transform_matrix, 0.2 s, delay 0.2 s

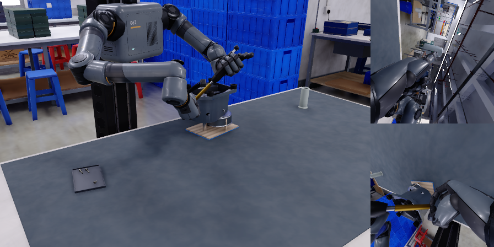R 534 -179 204, -52 86 1, 20 14 -97, 0, tips 17 39 107, 24 52 109, 6 44 67, -13 41 60. L 647 -136 393, 10 -71 69, -88 27 40, 0, tips 69 -94 79, 24 -33 67, 6 -30 61, -12 -29 55. Base. Camera 1235 -1138 613, -56 73 -39, 79 61 0
right matrix: 0.831 0.203 -0.518 0.534 0.499 0.139 0.855 -0.179 0.246 -0.969 0.015 0.204; gripper: 0.000; thumb: 0.017 0.039 0.107; index: 0.024 0.052 0.109; middle: 0.006 0.044 0.067; ring: -0.013 0.041 0.060
left matrix: 0.471 -0.877 0.097 0.647 0.647 0.269 -0.714 -0.136 0.600 0.399 0.693 0.393; gripper: 0.000; thumb: 0.069 -0.094 0.079; index: 0.024 -0.033 0.067; middle: 0.006 -0.030 0.061; ring: -0.012 -0.029 0.055
base: 0.000 0.000 0.000

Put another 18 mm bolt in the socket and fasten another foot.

right matrix: 0.832 0.202 -0.516 0.532 0.497 0.138 0.857 -0.180 0.244 -0.970 0.014 0.202; thumb: 0.018 0.041 0.107; index: 0.024 0.048 0.106; ring: -0.013 0.041 0.061
left matrix: 0.469 -0.878 0.094 0.646 0.645 0.268 -0.716 -0.136 0.604 0.397 0.692 0.393; thumb: 0.067 -0.095 0.079; index: 0.024 -0.035 0.063; middle: 0.006 -0.034 0.058; ring: -0.012 -0.031 0.052
